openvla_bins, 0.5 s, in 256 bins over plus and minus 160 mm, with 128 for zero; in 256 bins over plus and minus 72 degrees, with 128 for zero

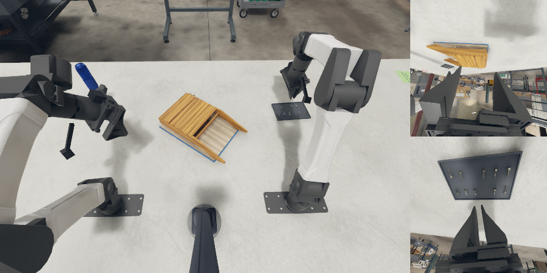R 374 -170 795, 12 36 93, -97 24 4, 12. L -263 -30 560, 47 3 88, -67 -64 38, 70. Camera 1392, 0 -55 -84

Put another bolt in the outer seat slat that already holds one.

179 169 121 113 135 137 40 128 128 128 128 128 128 238
